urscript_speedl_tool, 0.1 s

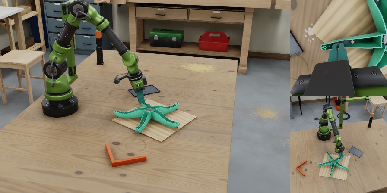R -23 762 1537, 21 97 10, 25 5 -97, 5. Camera 809, 0 44 90, 100 1 0

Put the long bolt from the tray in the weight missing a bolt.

speedl(in_tool([0.000, 0.000, 0.000, 0.00, 0.00, 0.00]), a=5)
rq_move(200)
